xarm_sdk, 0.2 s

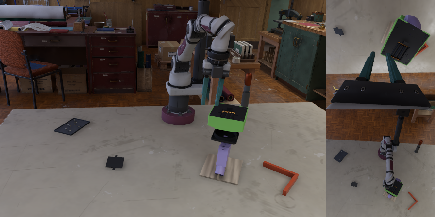R 489 5 295, -6 -5 -100, 15 99 -5, 34. Camera 1390 -289 674, -91 14 -40, 14 99 3
arm.set_servo_cartesian([489.2, 5.0, 295.1, -176.9, -2.8, 171.1])
arm.set_gripper_position(361)

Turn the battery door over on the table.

arm.set_servo_cartesian([489.4, -44.0, 281.9, -171.5, -1.5, 183.9])
arm.set_gripper_position(425)
